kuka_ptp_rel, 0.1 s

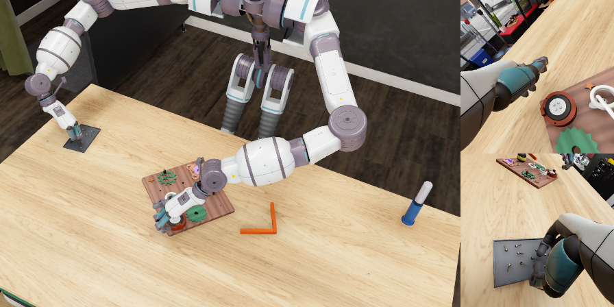R joints 51 74 -53 79 -60 63 102, 551 -562 785, -15 4 -99, 42 91 -2, 3, tips 24 41 133, 27 75 135, 9 54 93. L joints 93 38 -98 92 58 -38 34, 756 51 823, -4 -4 -100, -82 58 1, 0, tips 85 -117 98, 33 -101 130, 7 -104 137. Torso joints 502. Base. Camera 1550 543 2149, -64 -26 -72, -43 90 5

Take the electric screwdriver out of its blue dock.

R: GRIP(3.0)
